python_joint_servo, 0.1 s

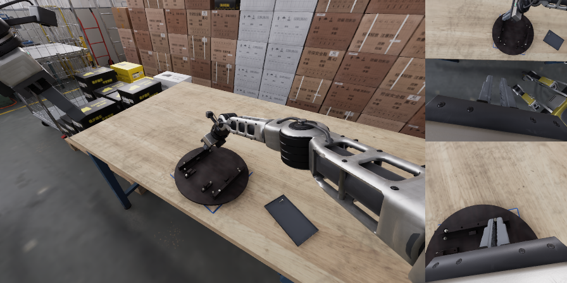R joints 72 10 -99 29 -76 39 -22, 682 -121 64, 43 29 -85, 56 -83 0, 6. L joints 111 51 -88 98 -72 86 -6, 475 186 395, 19 -27 -94, -83 -56 0, 17. Torso joints 443. Base. Head -13 40. Camera 123 -19 566, 75 -17 -64, -22 -97 0
right.servo_j([1.265, 0.176, -1.734, 0.506, -1.325, 0.676, -0.381])
right.gripper.move(0.006)
left.servo_j([1.932, 0.884, -1.542, 1.704, -1.258, 1.507, -0.108])
left.gripper.move(0.017)
torso.move(0.443)
base.move(0.000, 0.000, 0.000)
head.move(-0.226, 0.698)

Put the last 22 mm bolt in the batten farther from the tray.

right.servo_j([1.258, 0.171, -1.729, 0.491, -1.321, 0.675, -0.395])
right.gripper.move(0.000)
left.servo_j([1.931, 0.884, -1.541, 1.702, -1.257, 1.507, -0.110])
